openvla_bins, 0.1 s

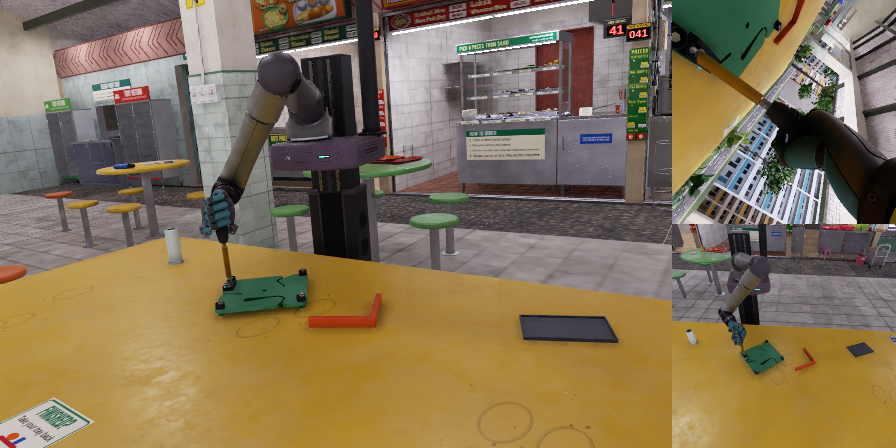R -317 3 1197, -60 34 -72, 79 15 -59, 0, tips 35 64 102, 20 39 66, 6 38 66, -10 35 61, -23 35 56. Base. Camera 421, -8 -97 -22

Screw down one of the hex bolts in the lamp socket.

128 128 128 128 128 128 0 128 128 128 128 128 128 128 128 128 128 128 128 128 128 128 128 128 128
